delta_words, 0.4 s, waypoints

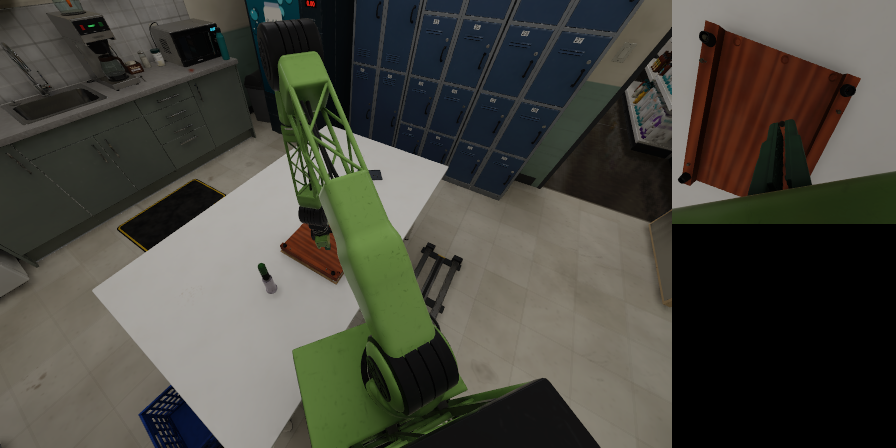R -32 866 592, 18 98 4, 3 4 -100, 6. Base. Head -19 50. Camera 964, 0 77 64, 100 0 0

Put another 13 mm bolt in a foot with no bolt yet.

R right 17 down 18 near 85 tipnear 3 cw 22 tipright 10 close 6 E501500
